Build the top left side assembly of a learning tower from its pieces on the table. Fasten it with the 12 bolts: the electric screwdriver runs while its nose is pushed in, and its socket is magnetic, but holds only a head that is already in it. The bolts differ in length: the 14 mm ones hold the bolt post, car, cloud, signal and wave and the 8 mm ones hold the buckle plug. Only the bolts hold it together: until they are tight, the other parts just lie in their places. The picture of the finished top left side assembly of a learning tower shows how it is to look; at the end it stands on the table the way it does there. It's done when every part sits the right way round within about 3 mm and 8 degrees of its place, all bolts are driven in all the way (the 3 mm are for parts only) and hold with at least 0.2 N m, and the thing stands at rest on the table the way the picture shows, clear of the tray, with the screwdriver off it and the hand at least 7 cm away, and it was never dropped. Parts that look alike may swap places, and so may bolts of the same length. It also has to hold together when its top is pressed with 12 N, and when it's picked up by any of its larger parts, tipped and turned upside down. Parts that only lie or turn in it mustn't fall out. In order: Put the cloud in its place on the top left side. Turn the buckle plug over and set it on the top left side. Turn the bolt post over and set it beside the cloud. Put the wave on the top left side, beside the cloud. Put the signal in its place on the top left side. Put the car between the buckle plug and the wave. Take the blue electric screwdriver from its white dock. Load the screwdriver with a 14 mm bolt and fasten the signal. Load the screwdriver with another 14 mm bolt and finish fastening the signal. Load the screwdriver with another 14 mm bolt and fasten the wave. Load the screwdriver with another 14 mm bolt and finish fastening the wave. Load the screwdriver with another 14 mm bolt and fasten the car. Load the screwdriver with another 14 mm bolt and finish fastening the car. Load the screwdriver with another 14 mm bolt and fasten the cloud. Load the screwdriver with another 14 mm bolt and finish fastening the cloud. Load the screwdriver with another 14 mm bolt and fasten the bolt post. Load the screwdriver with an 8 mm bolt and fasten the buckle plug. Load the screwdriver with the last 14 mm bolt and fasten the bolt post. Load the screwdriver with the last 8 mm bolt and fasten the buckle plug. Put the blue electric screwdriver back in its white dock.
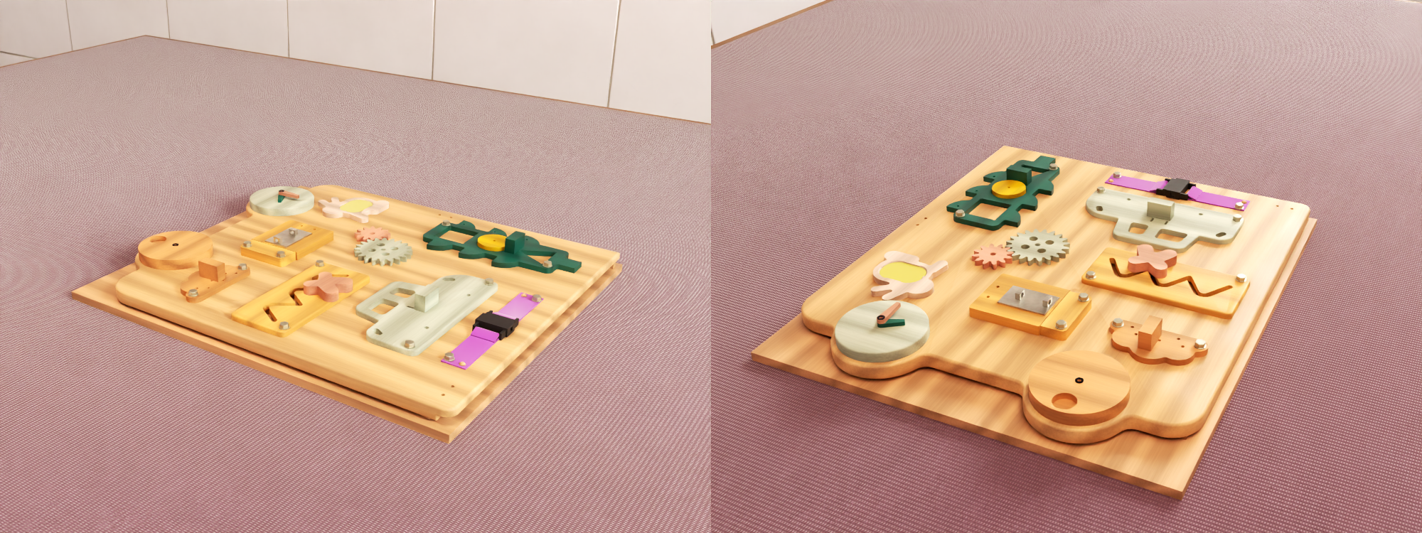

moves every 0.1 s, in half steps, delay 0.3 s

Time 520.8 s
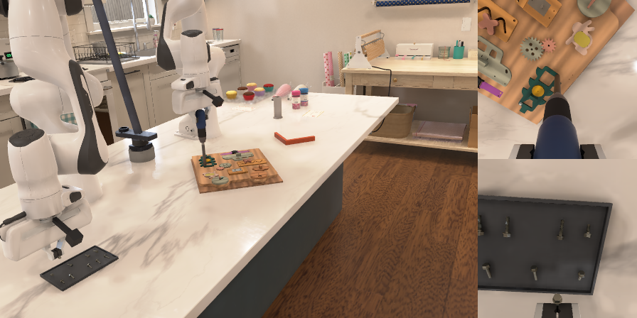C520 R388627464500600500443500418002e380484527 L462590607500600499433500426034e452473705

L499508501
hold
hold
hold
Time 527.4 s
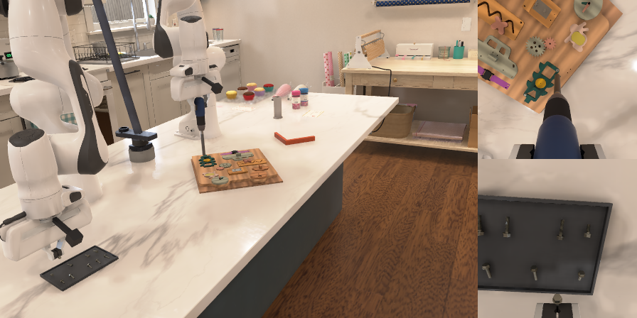C520 R388627464500600500443500418002e380484527 L462579607500600499432500426034e446473712

R560480556521470476500 L519468435500504500500
R573476565524464470500 L523462419500504500500
R577474570522462466500 L524460412499504501500
R579472571522462463500 L524460412499506501500
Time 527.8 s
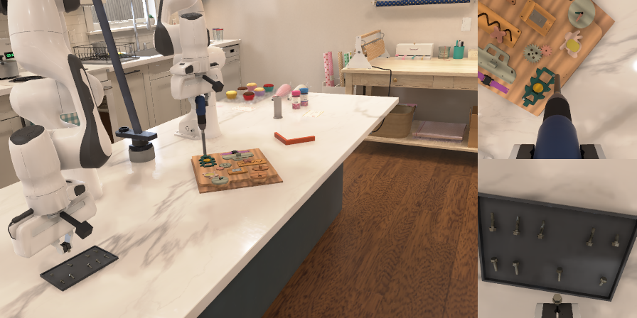C520 R393625469507600506452509413002e378482530 L464577601501600499431500427034e449473708

R580472572521464462500 L523460413499506501500
R580472572521464459500 L521458412499504501500
R580472572518466456500 L523460411497504500500
R582472571515468453500 L524460409497506500500e550544434
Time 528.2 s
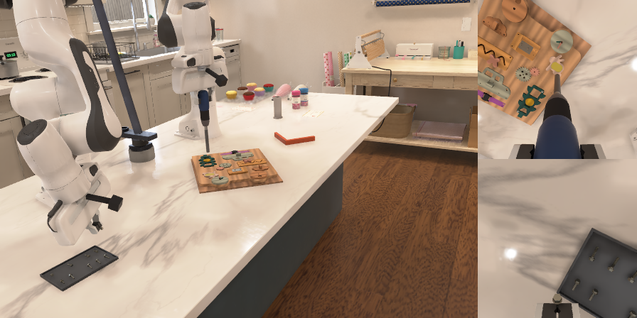C520 R409620484525593526482531407002e376478536 L469568583500600500429500430034e462476696

R582472571513470452500 L523460411497506500500
R582472571513472452500 L520462416499504501500
R580472572512474450500 L513468426500504500500
R580470572509476448500 L505480443
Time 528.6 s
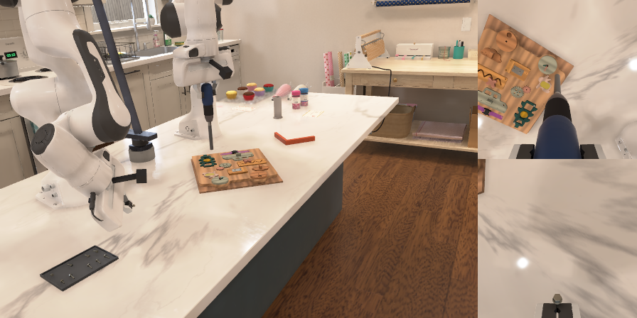C520 R426614499543578545518541411001e377478539 L474560564500600500426500433034e473484682

R577470572508478446500 L497486460
R576470571508480446500 L494492477
R576472571508484446500 L496496490
R575472570506488448500 L496498496
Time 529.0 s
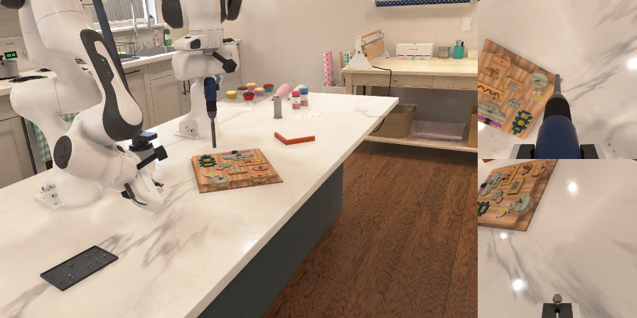C520 R444609515556557560550535420002e380479538 L477554549500600500424500435034e477495669

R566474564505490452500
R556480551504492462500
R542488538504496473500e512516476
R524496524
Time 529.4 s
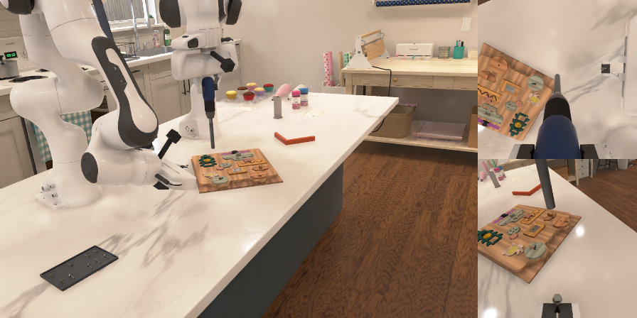C520 R460602530565530570569514429002e384482534 L476553546500600500424500435034e477497666

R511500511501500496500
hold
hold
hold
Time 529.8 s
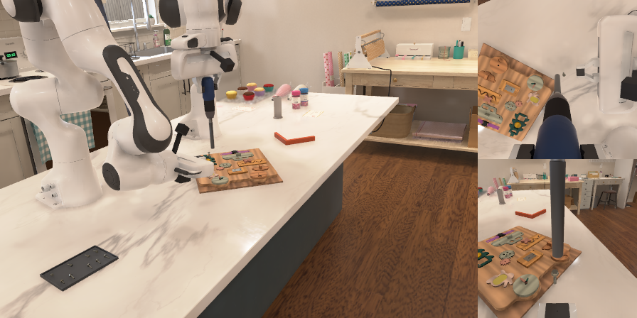C520 R469599538567515573574500432000e388485529 L476553546500600500424500435034e477497666

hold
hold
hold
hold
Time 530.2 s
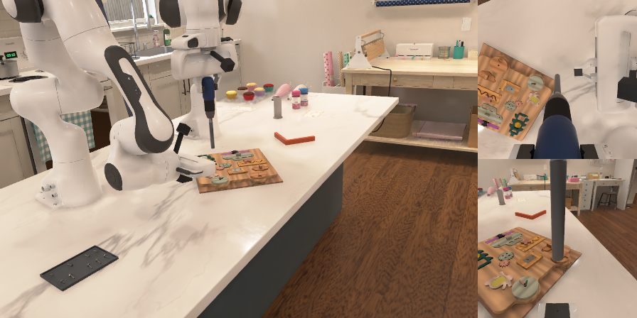C520 R470599539567515573574500433000e388485529 L476553546500600500424500435034e477497666

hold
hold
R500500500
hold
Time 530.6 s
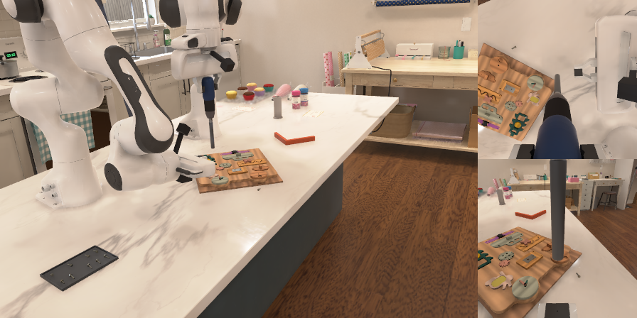C520 R470599539567515573574500432000e388485529 L476553546500600500424500435034e477497666

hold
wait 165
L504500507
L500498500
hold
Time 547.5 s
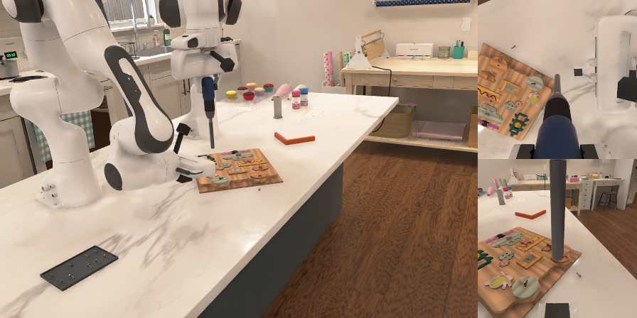C520 R470599539567515573574500432000e388485529 L476553546500600500424500435034e477497666

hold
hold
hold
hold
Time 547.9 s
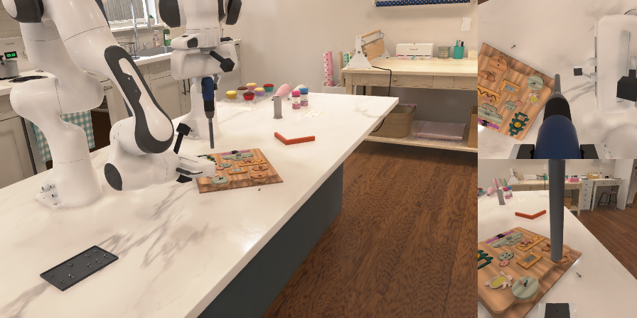C520 R470599539567515573574500432000e388485529 L476553546500600500424500435034e477497666

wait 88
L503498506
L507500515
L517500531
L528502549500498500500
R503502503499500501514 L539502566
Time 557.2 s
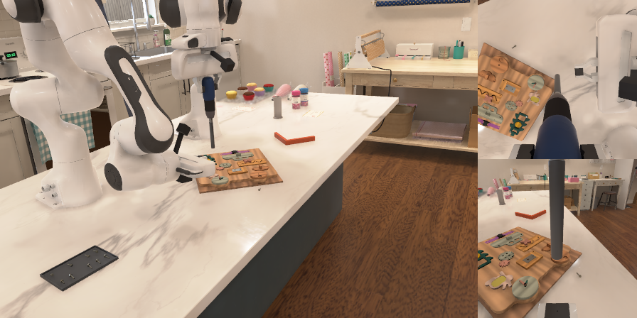C520 R470599539567515573574500432000e388485529 L477553547500600500424500435034e477497666

R509506506493500504510 L545502577500496500500
R519512512483498509500 L549504584
R531518519472498515500 L548504588
R541526526462496522500 L548504588503498500500
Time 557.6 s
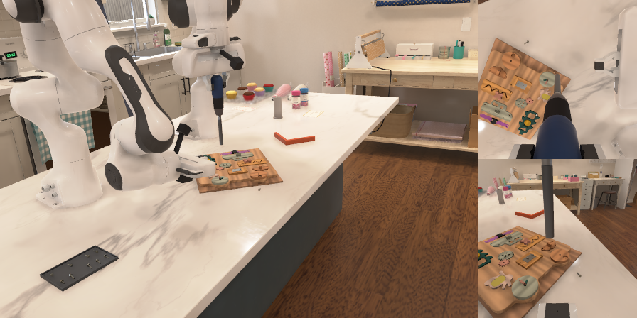C520 R470600539567516573574500432000e388485529 L483554558500600499425499434034e477489676

R547532529455494526500 L548502586503496500500
R550534532452494526500 L549504587
R551534533451494528500 L548504588500496500500
R551534533451492528500 L549504587
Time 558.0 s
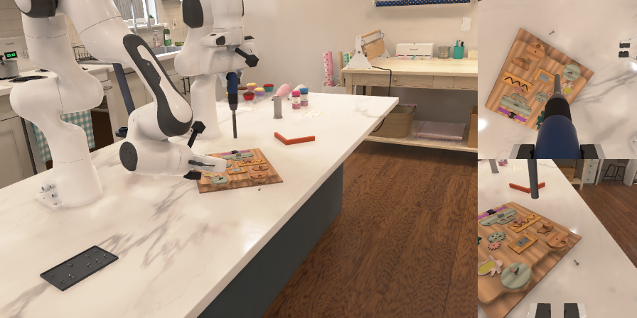C520 R477605543561539569576495435010e391483536 L493555577500600499426499433034e472479691

R553534532452490529500 L548504586501496499500
R553534532452490529500 L548504586
R553532532452490529500 L545502583501496499500
R551530530454490528500 L546504581
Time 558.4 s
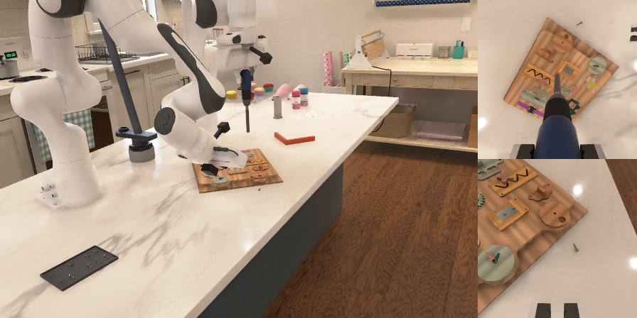C520 R488612550546571553581490443010e398483543 L504556595500600499428499431034e462474702

R551528530457490528500 L545504580
R549528530459488527500 L546504581501498501500
R544528529461488526500 L549504581500496500500
R539530523464490523500 L549504584501496499500
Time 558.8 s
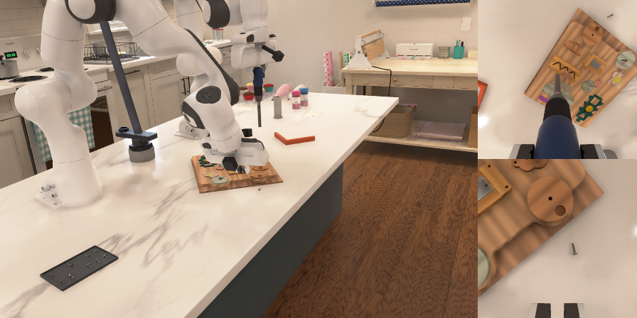C520 R498619556524592530588492453010e410488550 L514558613500600499429500430034e453473710

R530528518472492517500e536534560 L548504586501496499500
R520524508480494512500 L548504586
R510516504 L544504579500496500500
R503510500496500501500 L536500566
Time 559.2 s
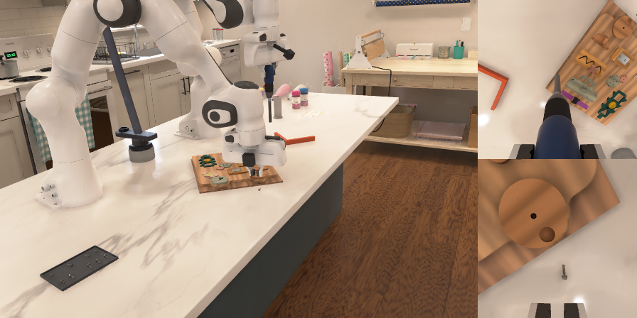C520 R508625562504600506592499461010e420495565 L524559631500600499430500428034e447472715

L526500548e489502500
L516500529
R500500500 L507500513
hold
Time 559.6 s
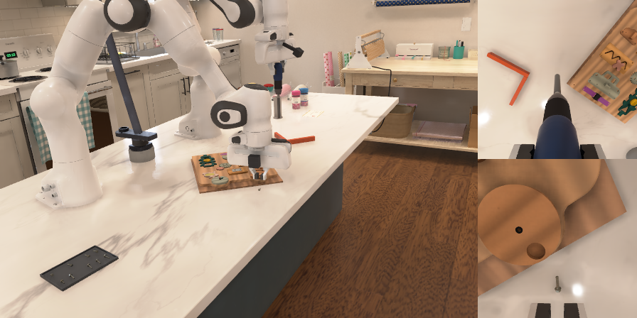C520 R509628563500600500593500463010e424499571 L533560647500600499432499427034e444473719

hold
L500498500
hold
hold
hold
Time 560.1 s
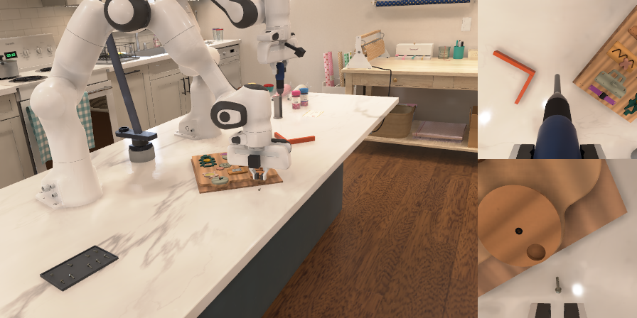C520 R509628563500600500593500463010e424499571 L535560649501600499432500427034e443473719

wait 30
R500504500500498500500
R500508500500494500500
R499512499500490500500
R500516500500486500500
R500520500500484500500
R499520501500484500500
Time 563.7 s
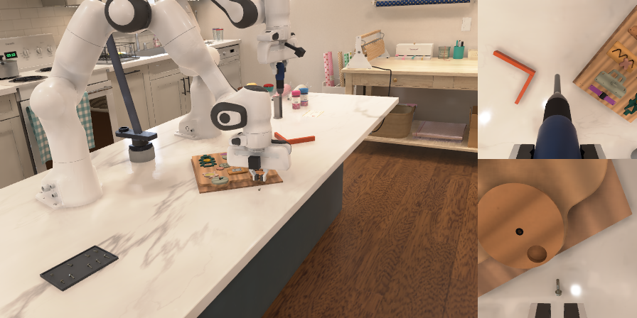C520 R509629563500600500594500466010e424499571 L535560649501600499432500427034e443473719

R500514500501488499500
R500508500501494499500
R500504500500498500500
hold
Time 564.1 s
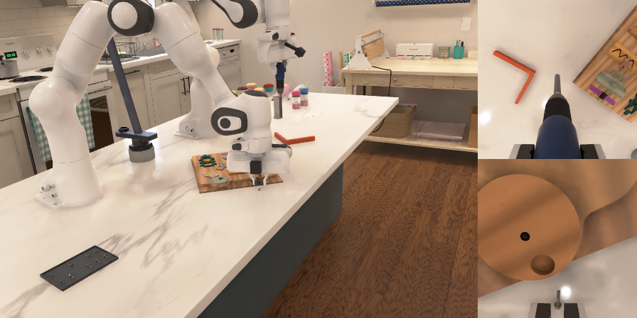C520 R509633563500600500597500477010e426501570 L535560649501600499432500427034e443473719

R500500500
hold
hold
hold
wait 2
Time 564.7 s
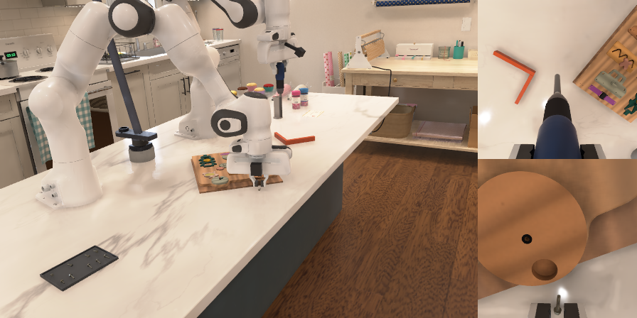C520 R509634563500600500598500479010e427502569 L535560649501600499432500427034e443473719

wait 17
R500502500500502500500
R500504500500504500500
R501506499500508500500
R503508500500512500500
R500508500500510500500
R500508500500506500500
hold
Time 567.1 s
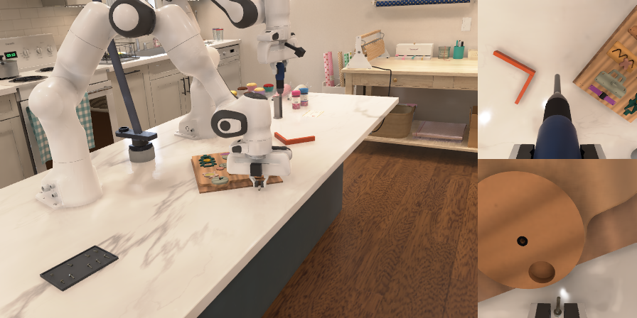C520 R509635563500600500597500475010e427503569 L535560649501600499432500427034e443473719

R500504500500502500500
hold
hold
hold
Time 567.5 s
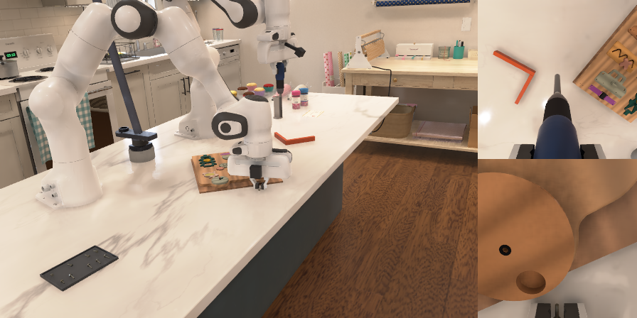C520 R509636563500600500595500470010e428504570 L535560649501600499432500427034e443473719

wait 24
R500500500500500500490
hold
hold
hold
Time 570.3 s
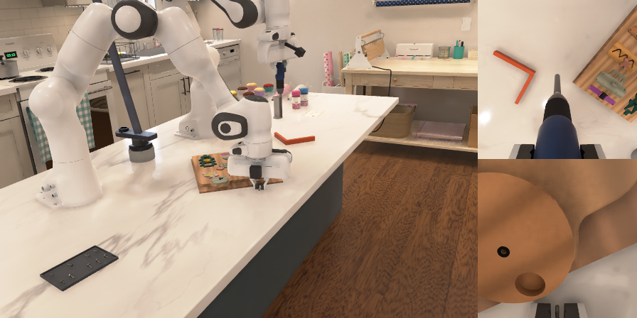C520 R509637563500600500595500470010e428504570 L535560649501600499432500427034e443473719

R500498500
R500496500
R500492500
R500484500
R500474500
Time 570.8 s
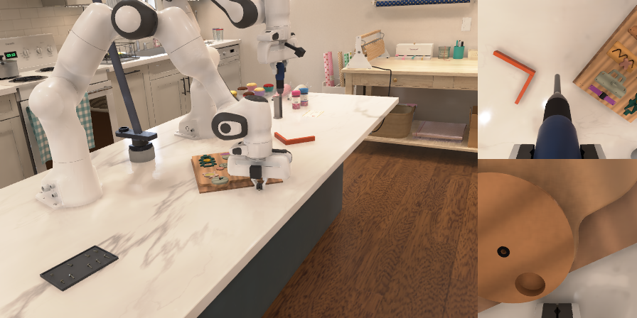C520 R509637563500600500595500470002e428504570 L535560649501600499432500427034e443473719

R500468500
R500470500
R500476500
R500484500
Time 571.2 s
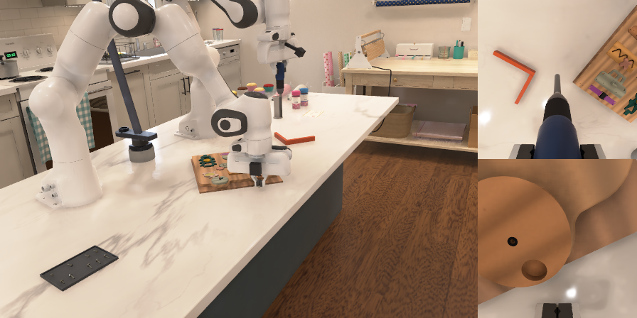C520 R509633563500600500595500470002e426502570 L535560649501600499432500427034e443473719

hold
hold
hold
hold
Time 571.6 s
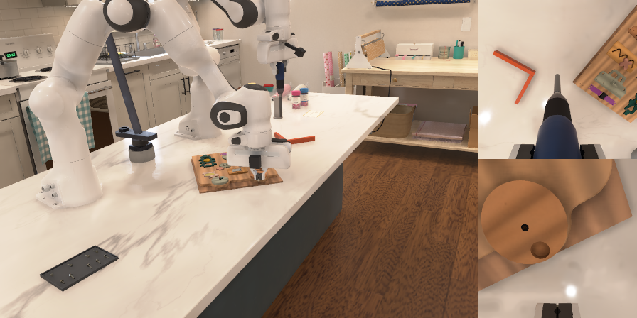C520 R509628563500600500595500470002e424499570 L535560649501600499432500427034e443473719

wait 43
R497492497501506499500
R494484497504514496500
R490474493508524494500
R486468492513534493500
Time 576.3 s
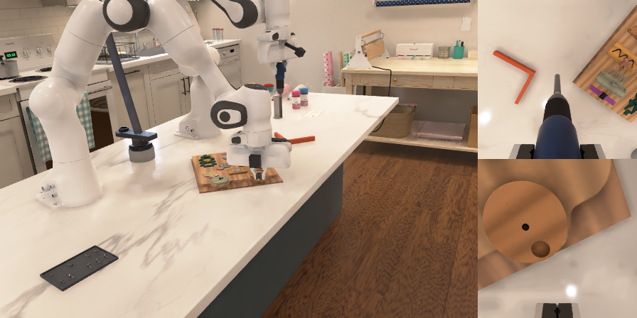C520 R509628563500600500595500469002e424498570 L535560649501600499432500427034e443473719

R483466489515544493500
R481470488518548493500
R479476488521550493500
R480478486523550494500 L500498497
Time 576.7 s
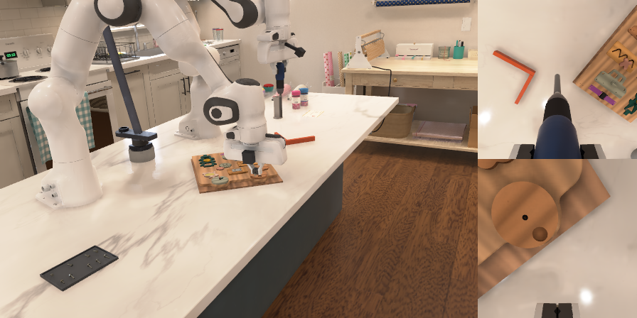C520 R507622561506600507586498450002e420494568 L535560649500600499432500427034e443473719

R480480489523548497500e476482490 L494498489
R481480488523548497500 L487500476501498499500
R480482489524548498500 L475500457
R480484486527548501500 L467502437500498500500
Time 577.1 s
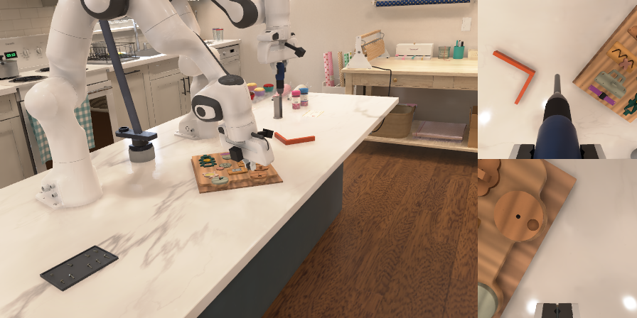C520 R502617558516597518562505421002e413489564 L535560649500600499432500427034e443473719

R481486488528546502500 L456502421
R480486486530546501500 L452504412499498501500
R479486488531544502500 L449504406500496500500
R480486486531544505500 L451504407
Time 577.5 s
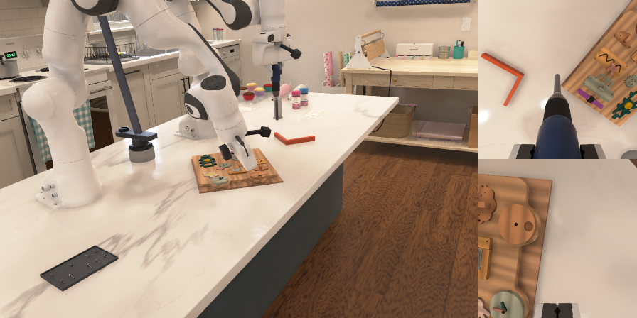C520 R498613556525592529529521407002e408485561 L529561638501600500433500425034e445473717

R481490488533542507500 L449502409499498501500
R481490488534542508500 L451502410499498501500
R479490485536542509500 L451504410499498501500
R477490486536540509500 L451504410499498501500
